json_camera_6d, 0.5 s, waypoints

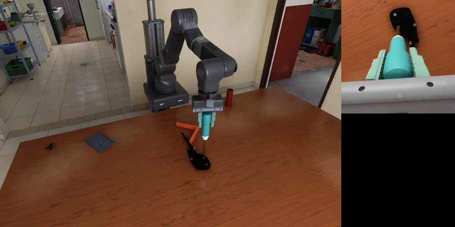R 141 40 819, 5 83 56, -100 5 2, 37. Base. Camera 703, -4 -84 -55
{"arm": {"position": [0.141, 0.040, 0.819], "rotation": [0.012, 0.559, -0.829, -0.999, 0.048, 0.018], "gripper": 0.037}, "base": [0.000, 0.000, 0.000]}

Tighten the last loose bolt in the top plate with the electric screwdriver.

{"arm": {"position": [0.117, 0.020, 0.840], "rotation": [-0.061, 0.562, -0.825, -0.997, 0.007, 0.078], "gripper": 0.001}, "base": [0.000, 0.000, 0.000]}
